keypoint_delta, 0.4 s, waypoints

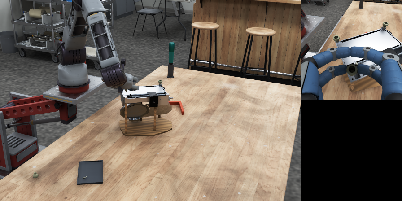R -94 585 1513, 15 48 86, 99 -1 -16, 0, tips 18 -8 130, 18 4 130, -18 16 130, -18 -16 130. Base. Camera 825, 1 40 92, 100 -2 0

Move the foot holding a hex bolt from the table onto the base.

R500510494500500500500500500t500502499i500496498m500497499r500503499 B500500500
